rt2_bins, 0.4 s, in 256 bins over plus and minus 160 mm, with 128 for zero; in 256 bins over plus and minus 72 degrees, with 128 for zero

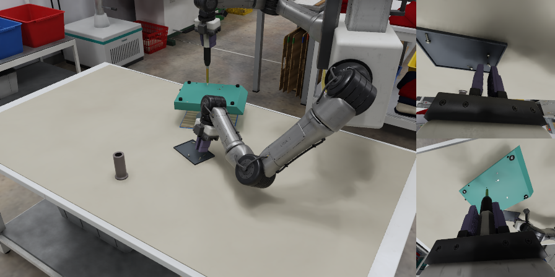R 545 -311 335, -5 -10 -99, -93 38 0, 28. L 504 44 46, 21 24 -95, -74 68 0, 12. Base. Camera 228 1299 899, 17 -83 -53, -98 -19 -1

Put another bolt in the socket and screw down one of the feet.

0 128 128 128 128 128 128 255 127 128 125 128 128 128 222 128 128 128
